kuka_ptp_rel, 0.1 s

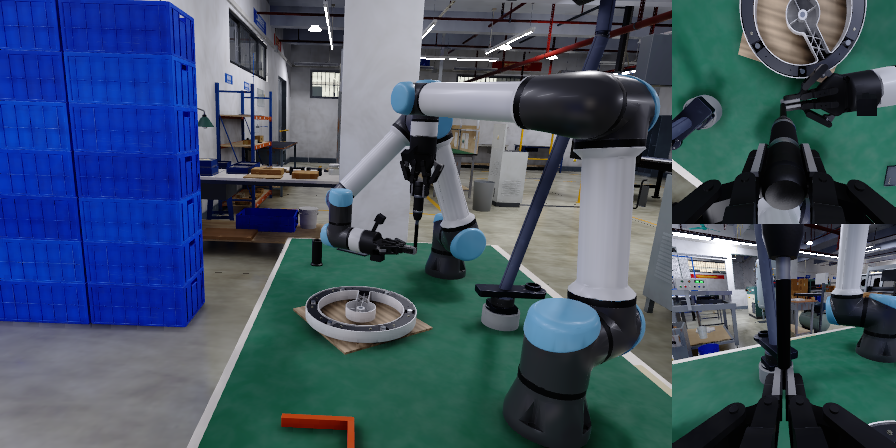R joints 7 21 116 47 54 0, 254 -119 174, -87 50 0, 50 87 0, 2. L joints 58 7 81 88 90 -72, 236 -109 363, 0 -1 -100, 77 -64 1, 29. Camera 462 1150 542, 1 -97 -23, -100 -2 3

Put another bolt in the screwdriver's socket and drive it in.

R: GRIP(17.4)
L: GRIP(0.1)
